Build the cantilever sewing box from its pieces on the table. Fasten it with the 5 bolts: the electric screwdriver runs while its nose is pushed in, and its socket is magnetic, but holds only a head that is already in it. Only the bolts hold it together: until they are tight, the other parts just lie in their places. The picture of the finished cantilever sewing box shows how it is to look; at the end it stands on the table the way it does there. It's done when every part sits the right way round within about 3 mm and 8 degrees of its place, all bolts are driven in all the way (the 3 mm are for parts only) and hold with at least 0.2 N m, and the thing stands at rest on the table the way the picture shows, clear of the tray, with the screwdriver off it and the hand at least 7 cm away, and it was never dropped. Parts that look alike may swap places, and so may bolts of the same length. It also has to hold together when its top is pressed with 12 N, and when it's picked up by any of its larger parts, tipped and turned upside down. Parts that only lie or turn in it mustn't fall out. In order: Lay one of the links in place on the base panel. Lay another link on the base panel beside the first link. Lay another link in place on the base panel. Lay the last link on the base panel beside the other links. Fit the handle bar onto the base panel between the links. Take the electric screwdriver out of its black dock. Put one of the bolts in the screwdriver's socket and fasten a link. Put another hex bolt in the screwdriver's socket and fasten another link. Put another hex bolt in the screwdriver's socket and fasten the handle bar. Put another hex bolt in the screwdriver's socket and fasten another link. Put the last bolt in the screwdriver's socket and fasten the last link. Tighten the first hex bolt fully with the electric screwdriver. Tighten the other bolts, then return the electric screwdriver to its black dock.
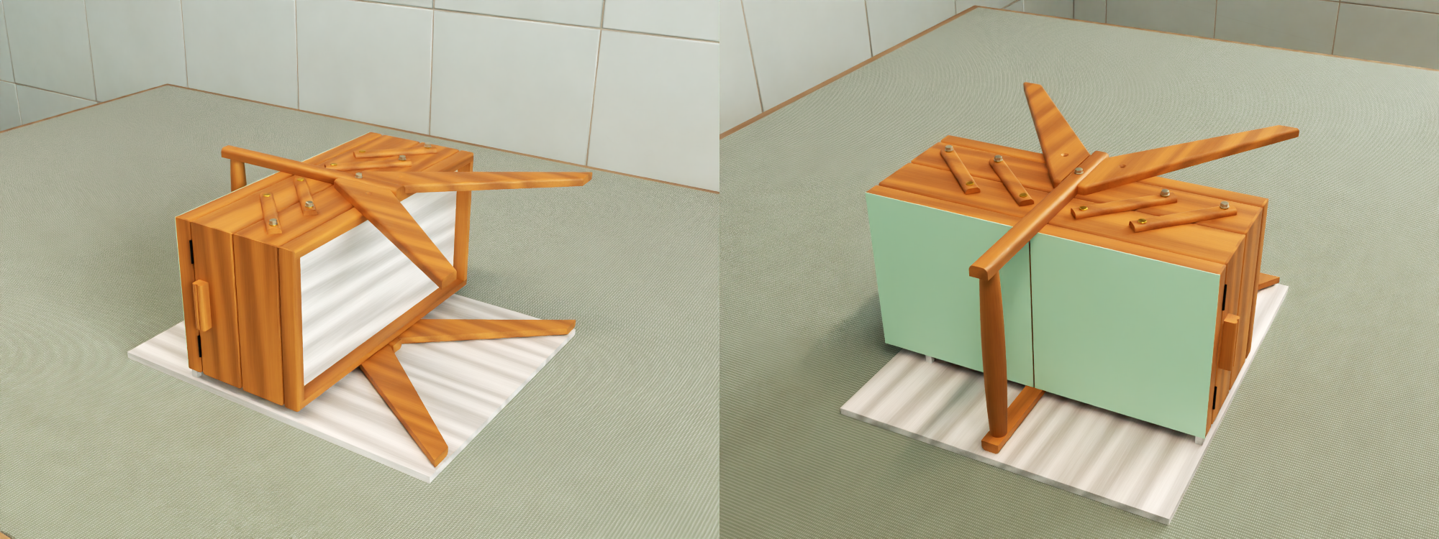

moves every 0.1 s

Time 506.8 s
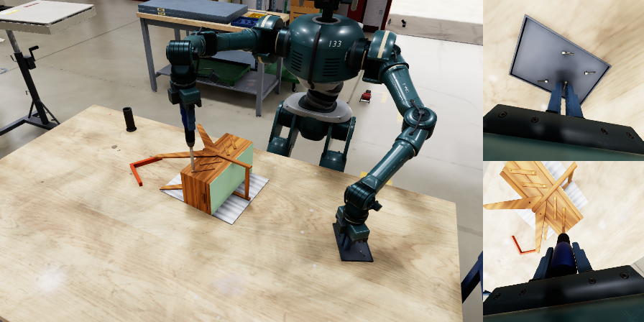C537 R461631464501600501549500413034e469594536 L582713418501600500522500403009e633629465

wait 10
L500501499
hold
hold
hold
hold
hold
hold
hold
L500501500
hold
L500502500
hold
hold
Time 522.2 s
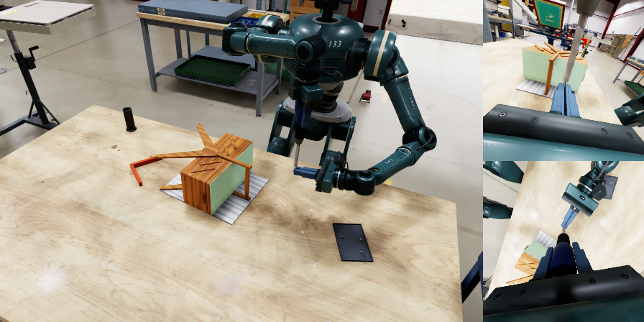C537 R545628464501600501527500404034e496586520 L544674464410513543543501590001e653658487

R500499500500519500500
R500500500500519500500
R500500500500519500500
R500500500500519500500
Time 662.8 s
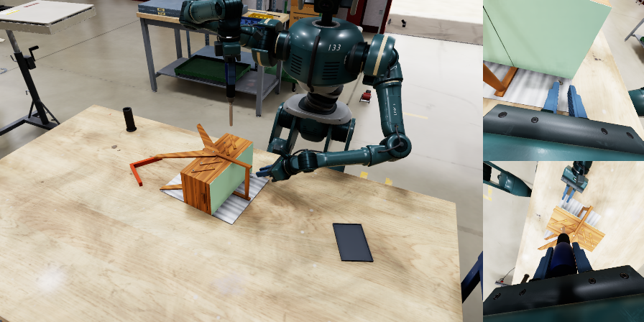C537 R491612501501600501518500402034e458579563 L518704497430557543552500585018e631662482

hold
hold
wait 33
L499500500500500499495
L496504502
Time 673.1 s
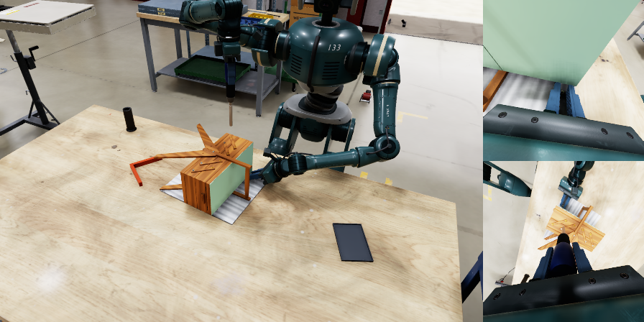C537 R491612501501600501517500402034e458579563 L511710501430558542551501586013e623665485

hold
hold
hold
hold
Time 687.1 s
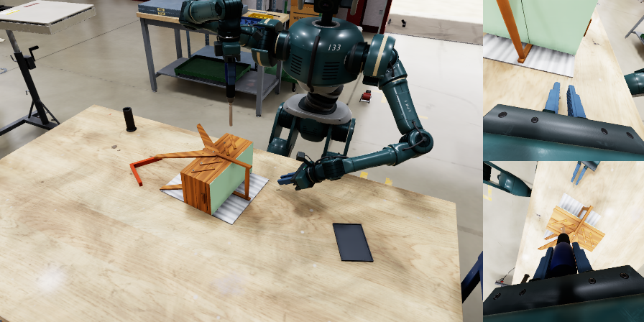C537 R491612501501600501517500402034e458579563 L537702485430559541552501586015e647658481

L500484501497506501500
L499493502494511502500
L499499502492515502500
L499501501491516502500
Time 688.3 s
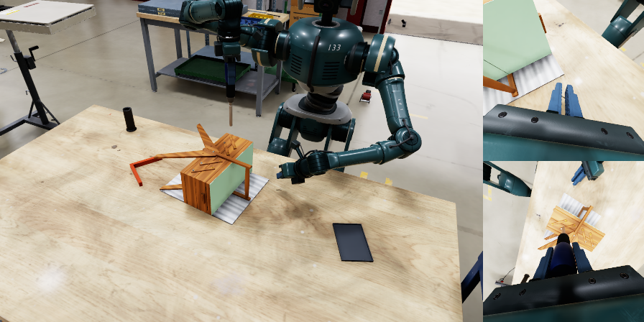C537 R491612501501600501517500402034e458579563 L536699486458571556591528532008e632653474

L500500500491516502500
L500501500491516501500
L500501500491516501500
L500501499492516502500
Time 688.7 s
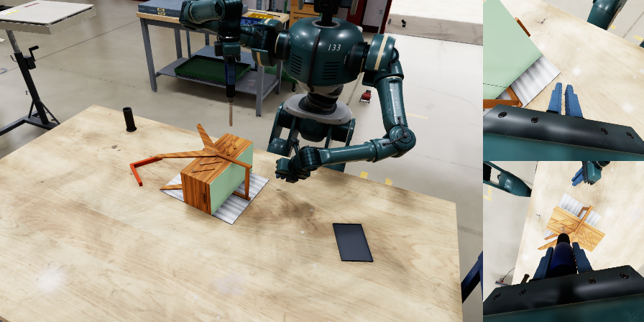C537 R491612501501600501517500402034e458579563 L536699486471578555595532504008e626650473

L500501499492516502500
L500501500492516502500
L499501499491516502500
L499501499491516502500
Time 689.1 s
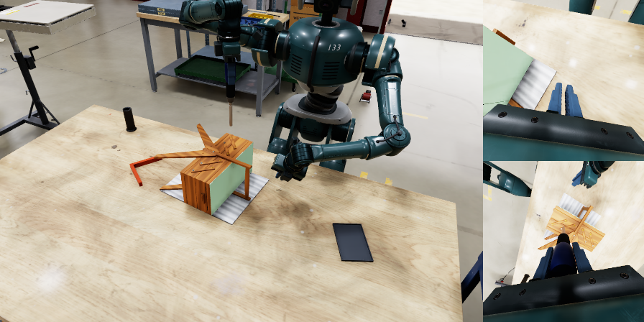C537 R491612501501600501517500402034e458579563 L536699486481584550591534477008e620647471

L499501500492516502500
L499501499492516502500
L499501499491516502500
L500501499491515502500
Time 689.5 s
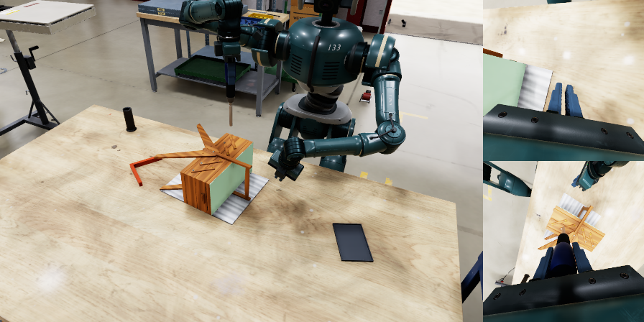C537 R491612501501600501517500402034e458579563 L536700486490590543581532451008e616645471

L499501499491516502500
L499500499491516502500
L499500499492516501500
L499500499492516501500
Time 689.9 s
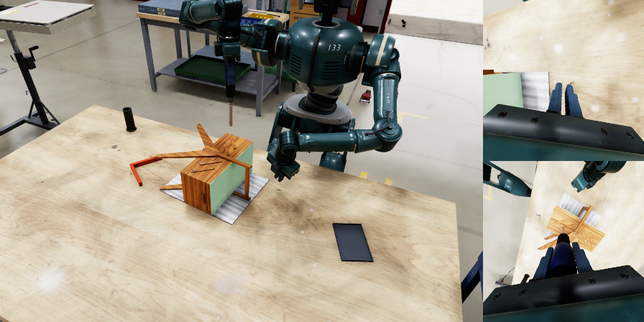C537 R491612501501600501517500402034e458579563 L535700485497595532565526429008e612642470

L498500499491516502500
L498500499491516502500
L497500498492516502500
L497500498492516502500
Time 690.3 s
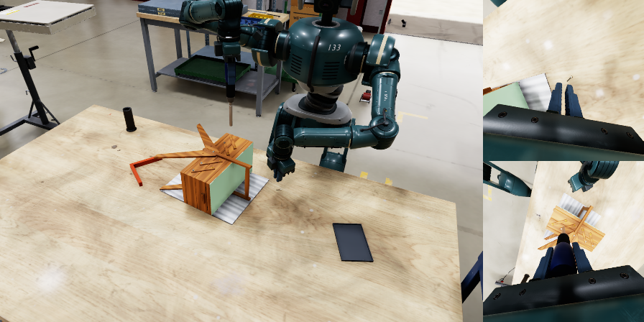C537 R491612501501600501517500402034e458579563 L534700485501598519545517412008e609639470

L497500498491516502500
L498500497491516502500
L498501498492515502500
L498502499492514502500
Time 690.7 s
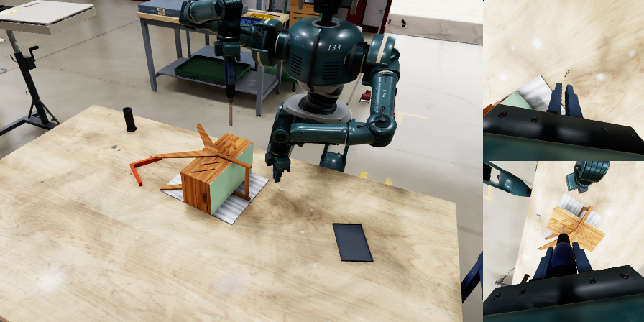C537 R491612501501600501517500402034e458579563 L533700484501600506521506402008e607637469

L499507499494511501500
L499514499497506501500
L500514499
L500506500
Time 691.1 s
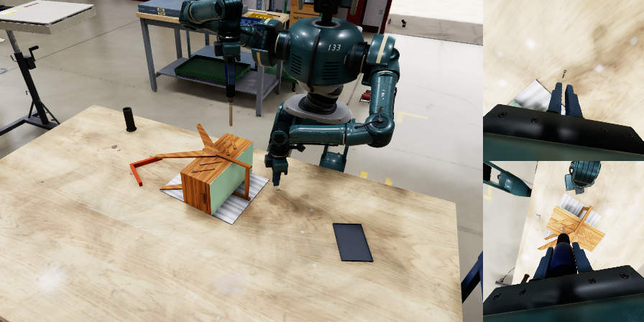C537 R491612501501600501517500402034e458579563 L533705483500600500511500401008e606638470

L500501500500500500500
hold
hold
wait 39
L502503501500502500500
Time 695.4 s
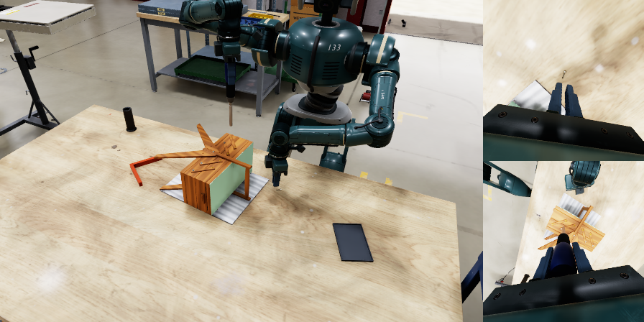C537 R491612501501600501517500402034e458579563 L533705483500600500511500401008e606638470

L504510503500505500500
L505516503500505500500
L504517502500503500500
L502514500500502500500
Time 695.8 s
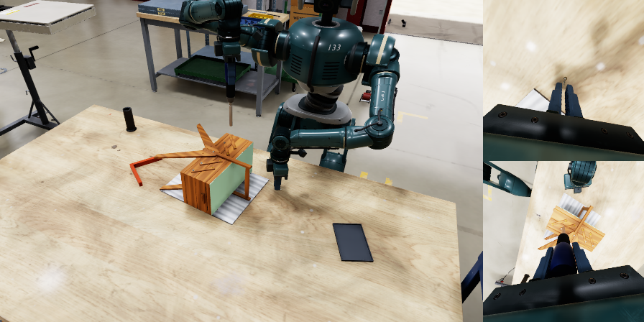C537 R491612501501600501517500402034e458579563 L535711484500600500505500400008e607640471

L500509500
L500505500
hold
hold
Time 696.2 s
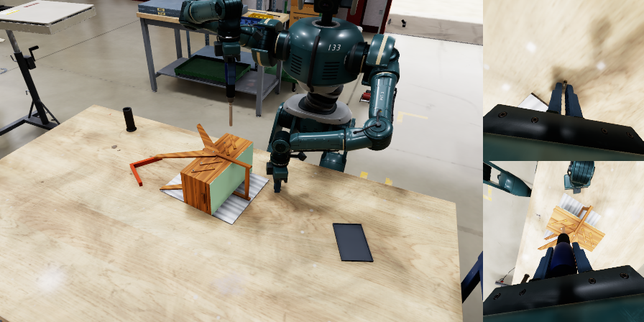C537 R491612501501600501517500402034e458579563 L535714484500600500503500400008e607642471

hold
hold
hold
hold
hold
hold
hold
hold
hold
L500501500
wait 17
L500501500500500500492
hold
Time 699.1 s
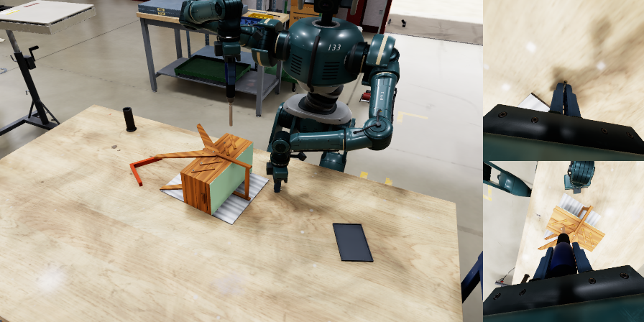C537 R491612501501600501517500402034e458579563 L535714484500600500503500400002e607642471

hold
hold
L500498500
L500489500
L501478500501498500500
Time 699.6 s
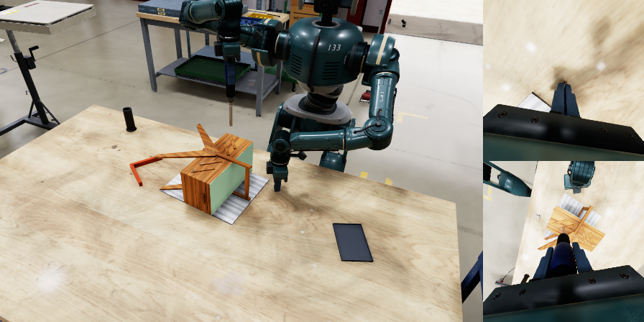C537 R491612501501600501517500402034e458579563 L535712484500600500503500400001e607641471

L504471500505494499500
L505469499509490498500
L506471498512487497500
L506473499512487497500
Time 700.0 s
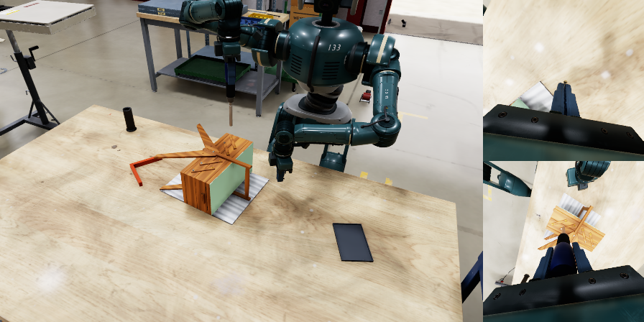C537 R491612501501600501517500402034e458579563 L537699484502599512517512402001e610636468

L505475499512487497500
L505476499512487497500
L506477499512486497500
L507478499512486497500
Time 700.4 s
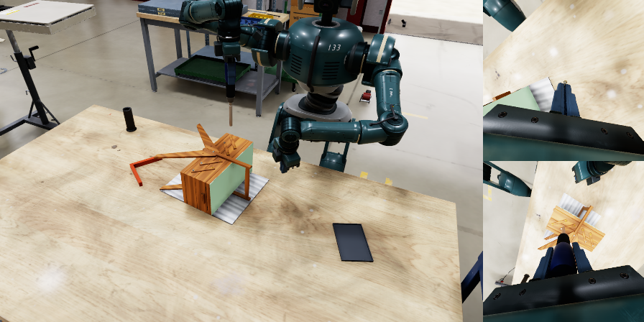C537 R491612501501600501517500402034e457579564 L539688483501595531538528412001e614634467

L506478500512487498500
L505478501512487498500
L505479500512487497500
L506481498512487497500
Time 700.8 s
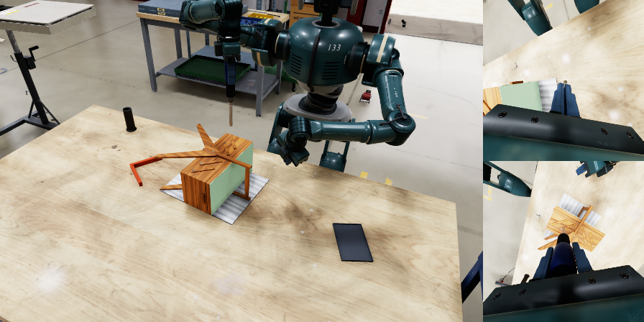C537 R491612501501600501517500402034e457579564 L542678483497588547556541428001e618633466

L505483497512486498500
L505484497512486498500
L506485498512487497500
L505486498512487497500
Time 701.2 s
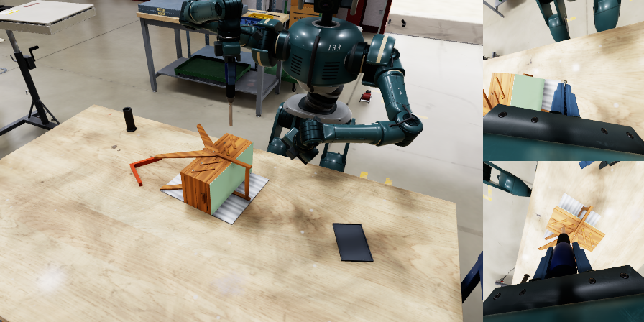C537 R491612501501600501517500402034e457579564 L544671482488578561571550450001e624634465

L504486498512487498500
L505487498512487498500
L505488498512487498500
L504490498512487497500
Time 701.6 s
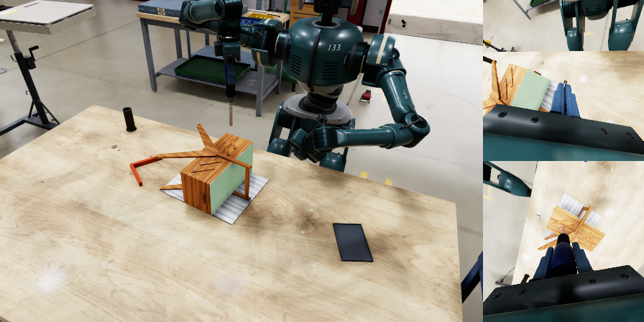C537 R491612501501600501517500402034e457579564 L546665481477567571580554475001e630635466

L504491497512486497500
R502499499 L504493497512486498500
R511501495500499500500 L504495497512487498500
R521502490500497500500 L504497497512487498500
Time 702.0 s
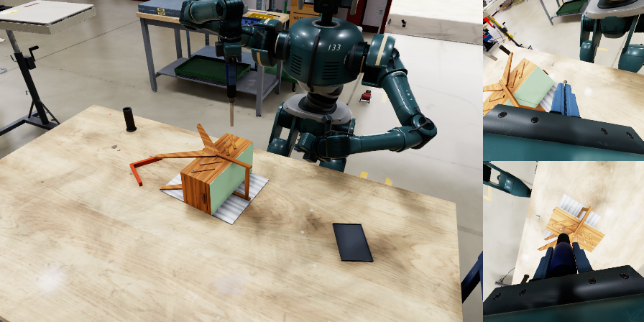C537 R493612500501600500518500402034e458579562 L548662480464554576585553502001e636638467

R531504485500494500500e513493478 L503498496512487498500
R538505481500493500500 L504499496512487498500
R543507477500492500500 L505501496512486497500
R544508476500492500500 L505502496512486497500
